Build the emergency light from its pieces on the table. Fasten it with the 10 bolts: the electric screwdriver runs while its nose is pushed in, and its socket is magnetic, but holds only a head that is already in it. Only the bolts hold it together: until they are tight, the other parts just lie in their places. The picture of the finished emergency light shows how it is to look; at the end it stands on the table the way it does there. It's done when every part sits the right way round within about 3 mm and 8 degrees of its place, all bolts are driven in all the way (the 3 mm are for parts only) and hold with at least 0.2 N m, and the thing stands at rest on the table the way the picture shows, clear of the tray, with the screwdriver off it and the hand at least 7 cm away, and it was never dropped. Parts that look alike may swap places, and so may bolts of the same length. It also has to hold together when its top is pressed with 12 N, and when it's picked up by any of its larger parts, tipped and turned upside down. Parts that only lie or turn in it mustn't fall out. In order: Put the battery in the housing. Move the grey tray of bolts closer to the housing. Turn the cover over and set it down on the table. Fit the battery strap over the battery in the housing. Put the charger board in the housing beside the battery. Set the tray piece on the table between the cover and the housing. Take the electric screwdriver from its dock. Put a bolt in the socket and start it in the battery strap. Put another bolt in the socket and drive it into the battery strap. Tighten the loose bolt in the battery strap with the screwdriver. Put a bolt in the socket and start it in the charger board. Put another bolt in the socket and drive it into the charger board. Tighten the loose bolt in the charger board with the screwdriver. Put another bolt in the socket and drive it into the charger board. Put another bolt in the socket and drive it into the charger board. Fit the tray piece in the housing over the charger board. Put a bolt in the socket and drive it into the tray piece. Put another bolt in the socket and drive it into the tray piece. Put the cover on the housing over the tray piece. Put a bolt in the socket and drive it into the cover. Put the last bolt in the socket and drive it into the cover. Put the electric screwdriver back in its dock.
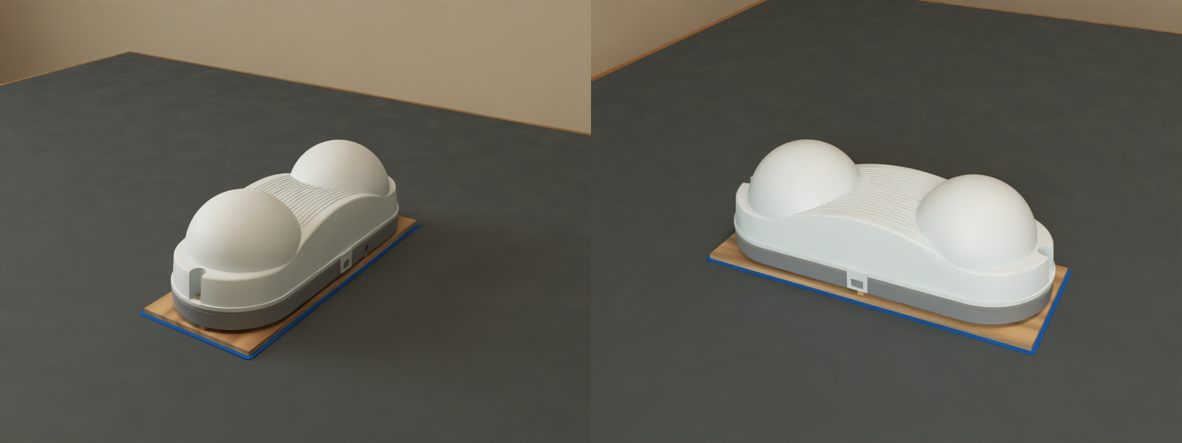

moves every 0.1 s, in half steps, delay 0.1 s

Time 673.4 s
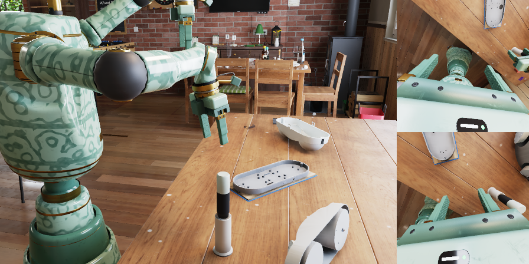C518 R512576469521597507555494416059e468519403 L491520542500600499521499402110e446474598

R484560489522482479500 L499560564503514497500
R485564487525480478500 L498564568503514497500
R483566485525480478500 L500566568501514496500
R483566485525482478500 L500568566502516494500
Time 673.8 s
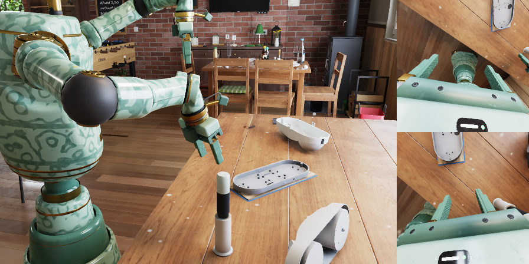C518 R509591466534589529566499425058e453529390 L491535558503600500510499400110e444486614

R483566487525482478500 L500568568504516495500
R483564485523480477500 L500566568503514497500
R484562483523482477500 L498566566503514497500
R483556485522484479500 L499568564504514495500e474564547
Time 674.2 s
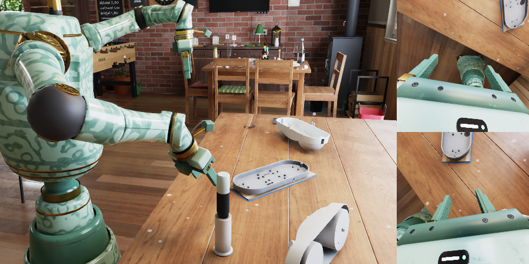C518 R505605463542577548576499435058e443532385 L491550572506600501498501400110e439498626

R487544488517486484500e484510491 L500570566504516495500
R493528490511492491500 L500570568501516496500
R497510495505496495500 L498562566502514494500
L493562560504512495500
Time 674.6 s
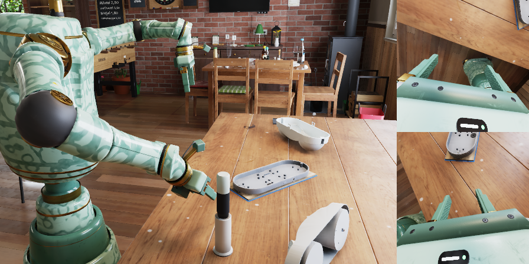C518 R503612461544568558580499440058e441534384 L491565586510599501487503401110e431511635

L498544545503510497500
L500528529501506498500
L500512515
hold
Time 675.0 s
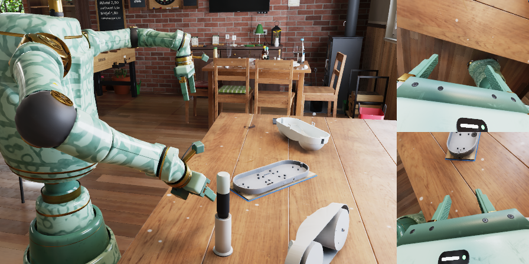C518 R503612461544568558580499440058e441534384 L491572593512599502482504402110e427515639

hold
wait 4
B500498498
B499492490
B497483478
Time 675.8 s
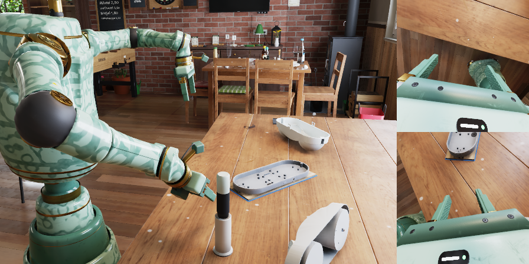C518 R503612460545569558580499440058e439534382 L491572593512599501482504402110e429516637

B495473465
B494465454
B493458445
B491454441
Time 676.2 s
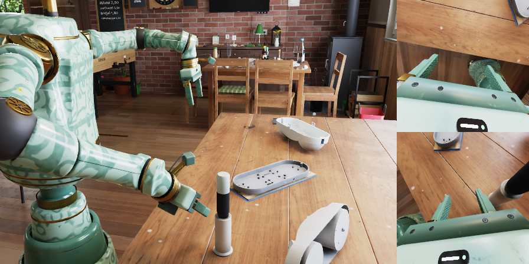C518 R498612438550569553574499432058e428534367 L499572571512599500472504404110e440516622

B490452438
B491454440
R498498501 B492457444
B494463451
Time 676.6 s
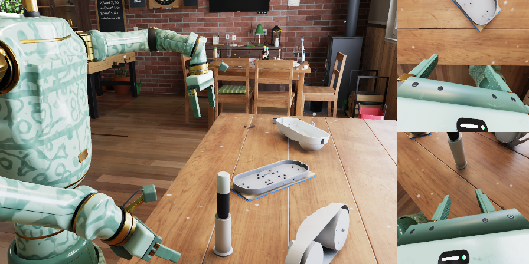C518 R482612398559568544561499420058e401533341 L507572528512599498456504410110e458516590

B495470461
B497480475
B498490488
hold
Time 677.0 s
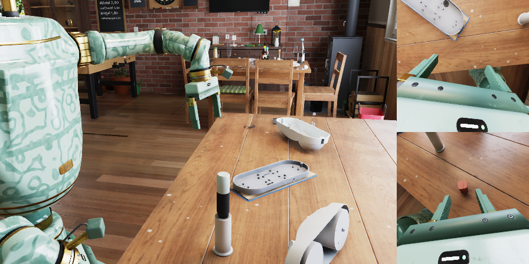C518 R468612373563568536550499414058e380533326 L508572499512599497445504417110e467515566

hold
hold
hold
hold
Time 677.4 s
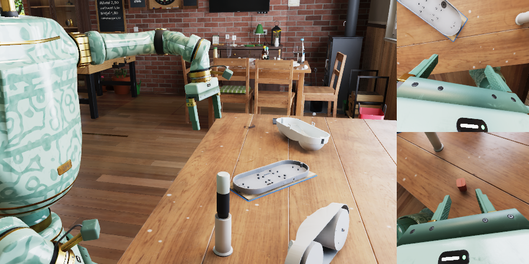C518 R468612373563568536550499414058e380534326 L508572499512599497445504417110e467516566

hold
hold
hold
hold
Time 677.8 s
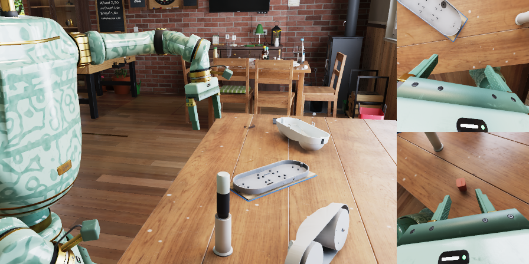C518 R468612373563568536550499414058e380534326 L508572500512599497445504417110e467516566

hold
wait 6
R498504501
R494512500
R494516500
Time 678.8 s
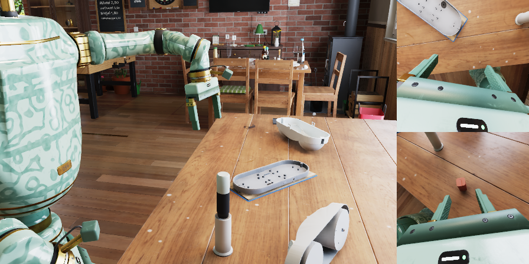C518 R467613373563568536550499414058e380534326 L508572500512599497445504417110e467516566

R493516502500502500500
hold
R498502501
hold
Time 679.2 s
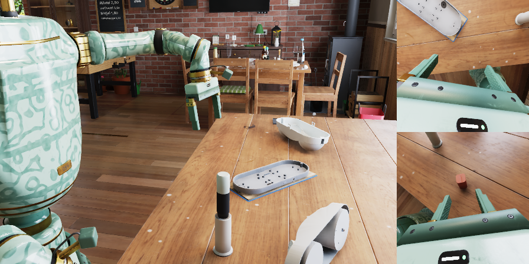C518 R466616373564568536550499413058e380535327 L508572500512599497445504417110e467516566

hold
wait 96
R500500500500500500478
R504504501500502500500
R509510507500504500500
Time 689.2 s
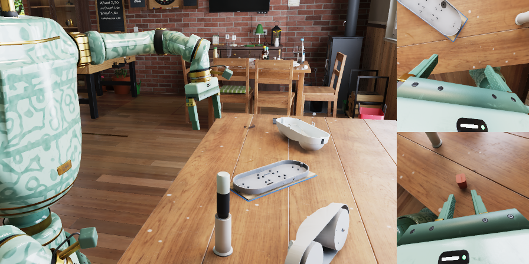C518 R466616373564568535550499413036e380535327 L508572500512599497445504417110e467516566

R517520513500506500500
R524532517500508500500
R528534518500506500500
R527530516500506500500
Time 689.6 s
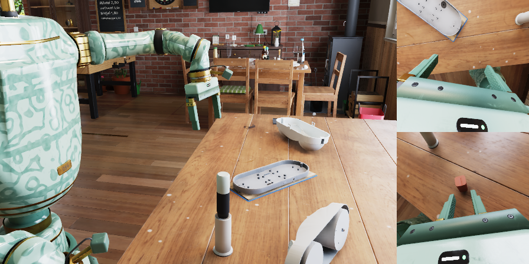C518 R471621376565568533546499411036e382542328 L508572500512599497445504417110e467516566

R523522513
R516516509
R511510505
R505506504
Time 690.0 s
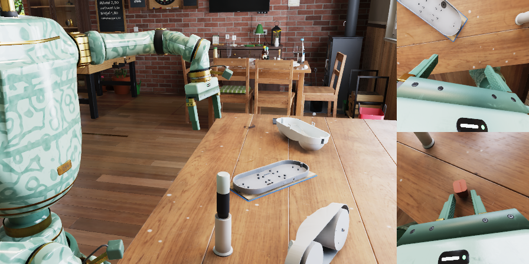C518 R476626379566568532544499410036e387549331 L508572500512599497445504417110e467516566

hold
hold
hold
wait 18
R500500500500500500482
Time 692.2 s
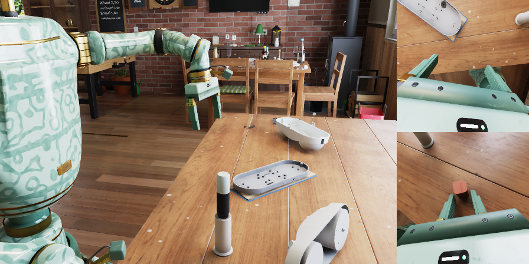C518 R476627379566568531544499410036e387549332 L508572500512599497445504417110e467516566

hold
hold
hold
hold
R498498499500500500490
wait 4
R499498502
R499488502
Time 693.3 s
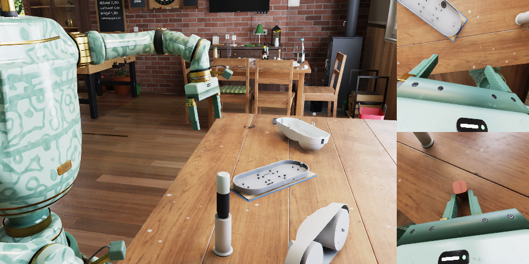C518 R476627379566569531544499410025e387549332 L508572500512599497445504417110e467516566

R500478500
R501470498
R500470500
R498480499
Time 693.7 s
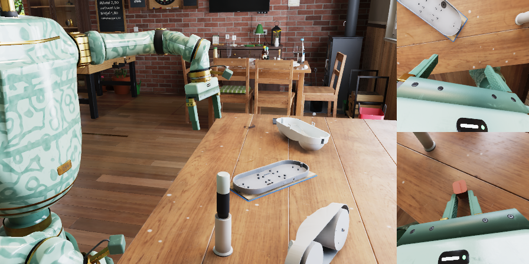C518 R476623379566569531544499410025e387547331 L508572500512599497445504417110e467516566

hold
hold
hold
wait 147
R500494500499500502500
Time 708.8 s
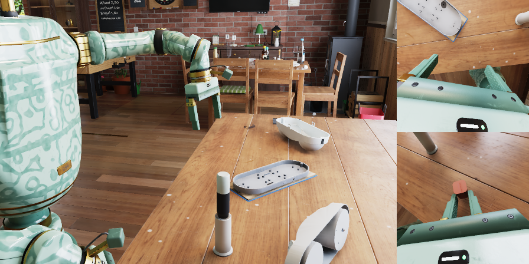C518 R476620379566569531544499410025e386545330 L508572500512599497445504417110e467516566

R502482501498502506500
R504464499495506509500
R506442500493510517500
R506426500490510522500
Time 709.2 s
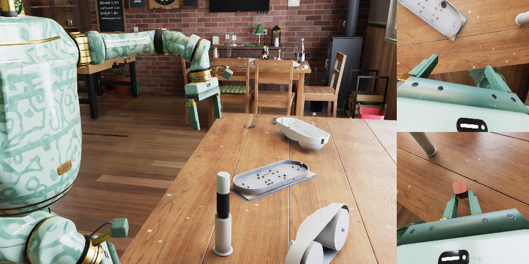C518 R477613379562574526540500408025e388542329 L508572500512599497445504417110e467516566

R506418502489510524500
R506414502489512524500
R508412500491514526500
R508412500491514526500
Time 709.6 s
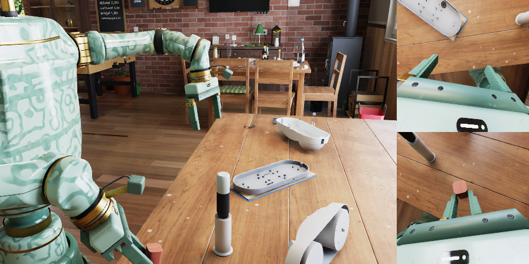C518 R478595378550586515531499405025e394535328 L508572500512599497445504417110e467516566

R508412500489512526500e556460507
R504414499489512526500
R505414497489512526500
R505414497489512526500
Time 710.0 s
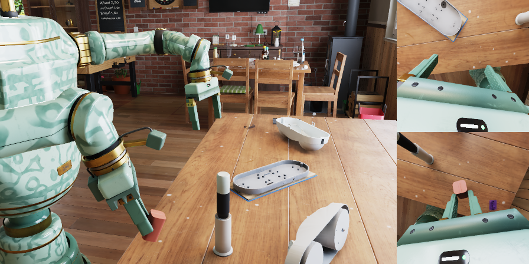C518 R479577378534594504523496403025e405526330 L508572500512599497445504417110e467516566

R507418498489512524500
R507428498492512521500
R505446497494508515500
R501466498495504509500
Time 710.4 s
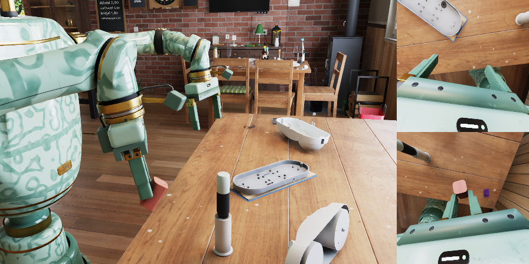C518 R480563377521598497516494402025e413518334 L508572500512599497445504417110e467516566

hold
R500496500
hold
hold
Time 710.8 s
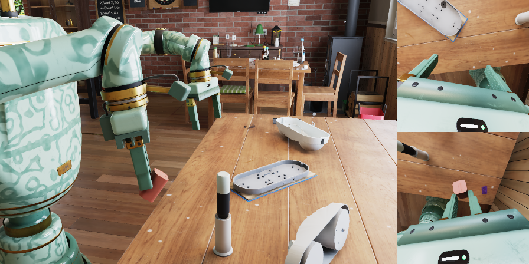C518 R480560377518598495515493401025e416515335 L508572500512599497445504417110e467516566

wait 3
B501501501
B503506503
B505512506
B507518510
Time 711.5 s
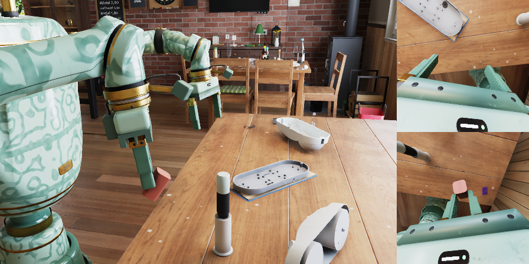C518 R483560380518598496516493402025e419515338 L509572503512599497446504416110e468516570

B510523514
B513529517
B515534519
B516539522
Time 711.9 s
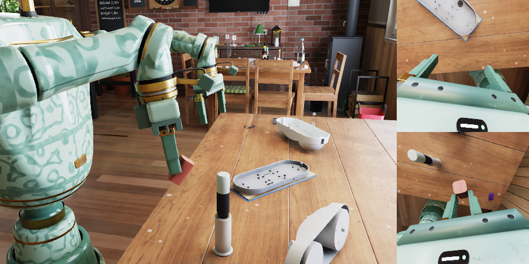C518 R494560396518598497521493402025e432515350 L515572520512599498450504414110e470516584

B518544525
B520548527
B521552529
B523556531
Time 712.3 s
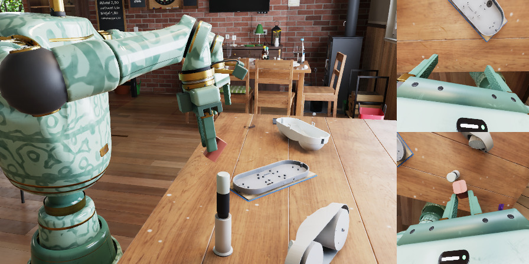C518 R509560420518598498528493404025e448515367 L521572545512599499456504410110e472516603

B524558532
B524560534
B525561535
B525561535
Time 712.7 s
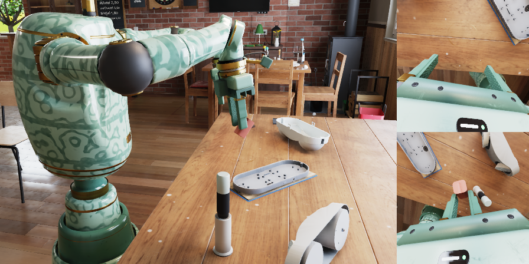C518 R529560456518598500537493407025e472515397 L528572582512599500465504406110e473516634

R498498499500502500500 B525562535
B525561534
B525561534
B524560534
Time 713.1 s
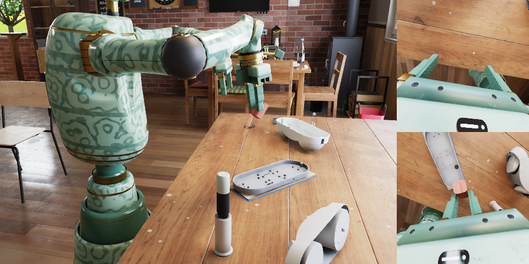C518 R544560496518598501546493411025e494515431 L531572621512599501475504403110e471516667

B523557532
B522554530
B521551528
B520547527
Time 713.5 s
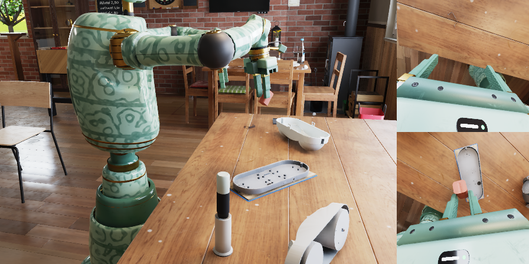C518 R555560534518598503554493416025e512515465 L530572657512599502484504401110e465516698

B518543525
B516538522
B514534519
B512528515
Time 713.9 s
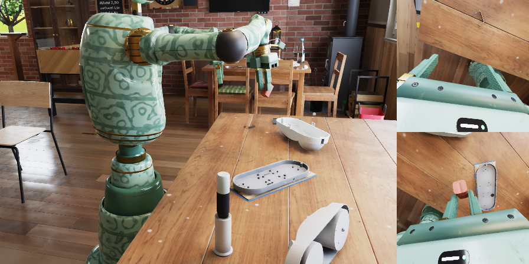C518 R561560563518598504560493420025e523515493 L527572684512599503491504400110e459516721

B510522512
B507516510
B504510506
hold
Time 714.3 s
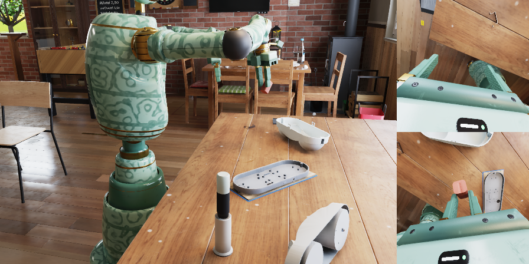C518 R563560578518598505563493422025e528515508 L525572697512599503495504400110e455516734

hold
hold
hold
hold
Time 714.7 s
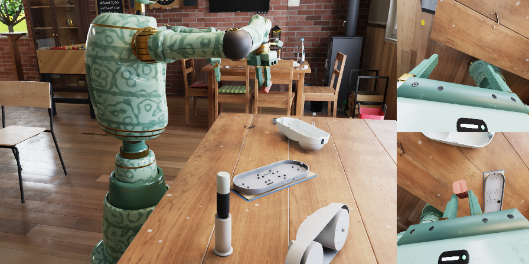C518 R563560577518598505563493422025e528515509 L524572697512599503495504400110e455516734

hold
hold
hold
hold
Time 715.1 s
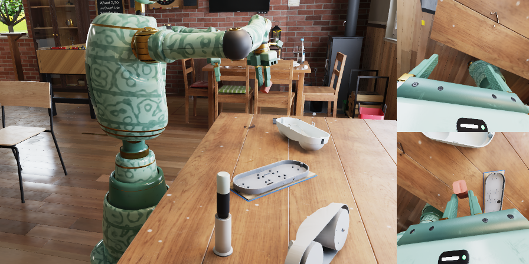C518 R563560578518598505563493422025e528515509 L524572697512599503495504400110e455516734

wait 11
R498504493499500502500
R497512487496500505500
R495528472492502512500
R493544457489504518500
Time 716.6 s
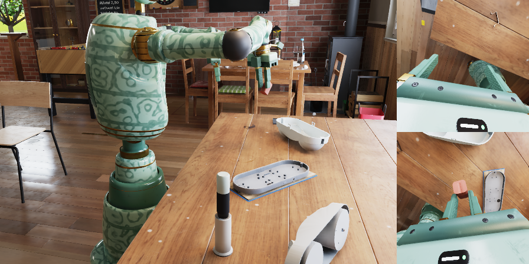C518 R562563575513599502562493422025e528516508 L524572697512599503495504400110e455516734

R492554448486504521500
R491558443483504522500
R491560442483504524500
R492558440483504524500
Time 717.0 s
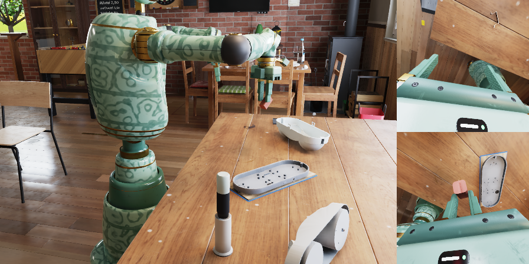C518 R561576563496599491561495421025e527519506 L524572697512599503495504400110e455516734

R491556442483504524500
R491556443485504525500
R491558442483504524500
R493556442483502522500
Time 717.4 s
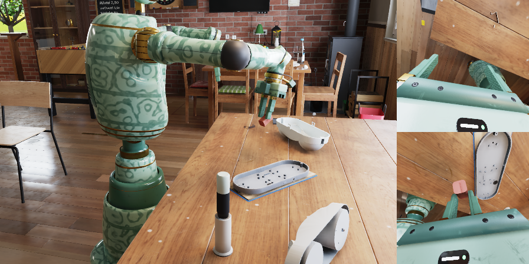C518 R559587552479596481559497420025e527523507 L524572697512599503495504400110e455516734

R491554443483502522500
R491554443483504522500
R491556442483504524500
R493556444485504525500
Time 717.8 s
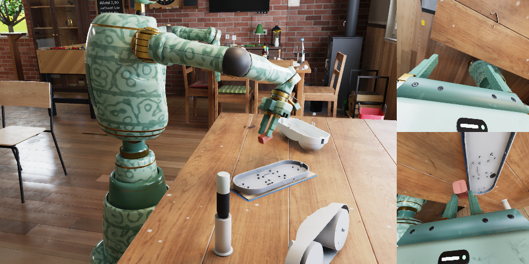C518 R557599539462588470558498418025e528528509 L524572697512599503495504400110e455516734

R490554445485504523500
R490552447484502520500
R493542457487502515500
R495532472490502512500
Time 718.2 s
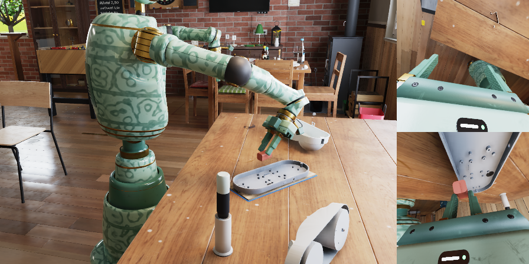C518 R556612526445575462556499417025e530538518 L524572697512599503495504400110e455516734

R498518485
hold
R500498500500500500500
hold
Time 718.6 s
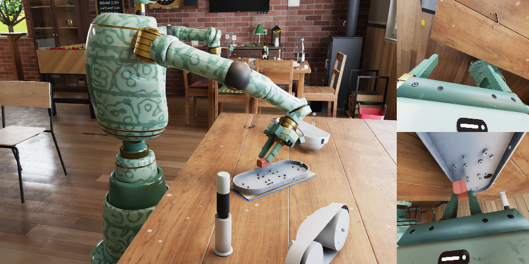C518 R555614524443572461555498417025e530540520 L524572697512599503495504400110e455516734

hold
hold
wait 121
R500502500
R500506500
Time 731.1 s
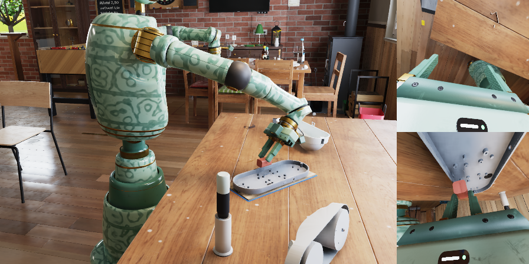C518 R555614525443572461555498417025e531540520 L524572697512599503495504400110e455516734

R502512501
R502518501
R500522500501498498500
R500520500
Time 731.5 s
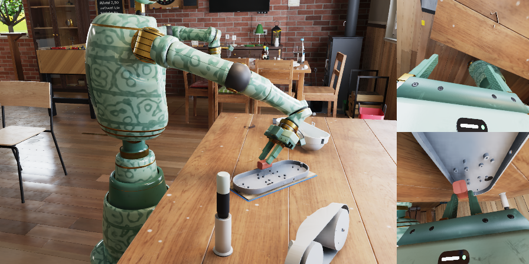C518 R556617525443572461555498417025e531543523 L524572697512599503495504400110e455516734

R500516500
R499510502
R502504501
hold
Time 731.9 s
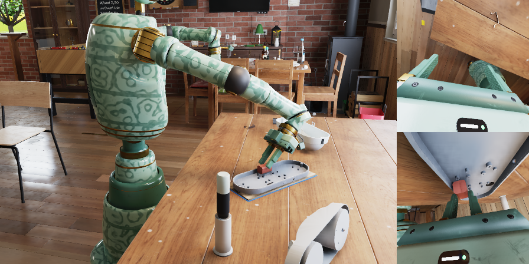C518 R556620525444573460556498417025e530545524 L524572697512599503495504400110e455516734

hold
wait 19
R498498499
hold
R496498499
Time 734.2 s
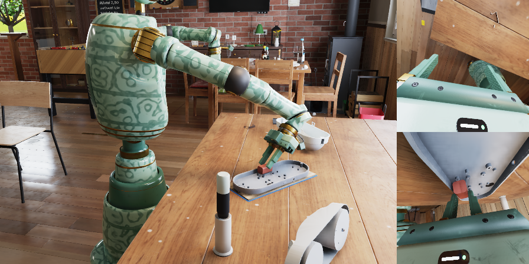C518 R556620525444573460556498417025e530544524 L524572697512599503495504400110e455516734

hold
hold
hold
hold
hold
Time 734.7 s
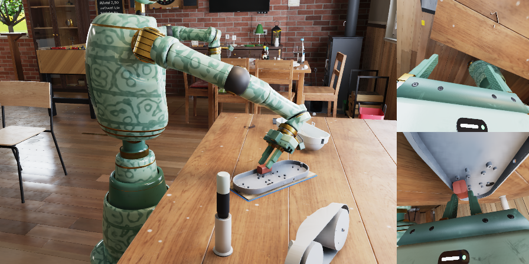C518 R556620525444573460556498417025e530544523 L524572697512599503495504400110e455516734

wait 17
R499498502
hold
hold
R500500500
hold
hold
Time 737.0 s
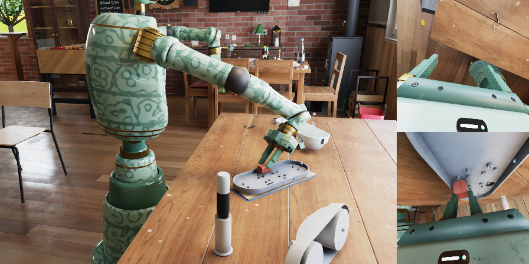C518 R556620525444573460556498417025e530544524 L524572697512599503495504400110e455516734

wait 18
R500500500
R500502500
R500504500
R498506499
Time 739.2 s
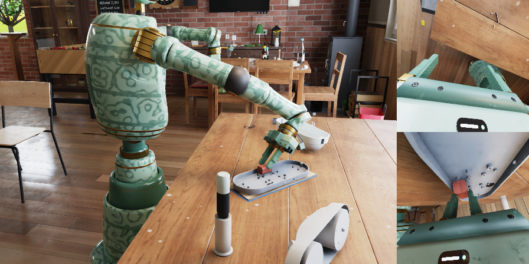C518 R556621525444573460556498417025e530545524 L524572697512599503495504400110e455516734

R498506499
hold
hold
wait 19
R500502500500500500515
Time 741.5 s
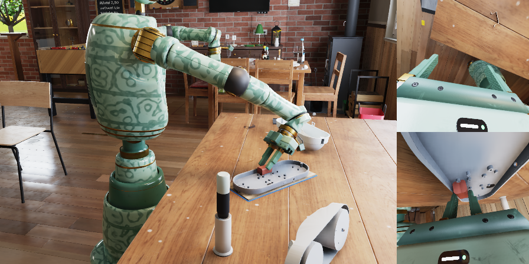C518 R556622525444573460556498417025e530545525 L524572697512599503495504400110e455516734

R500502500500500500507
hold
R498498499
hold
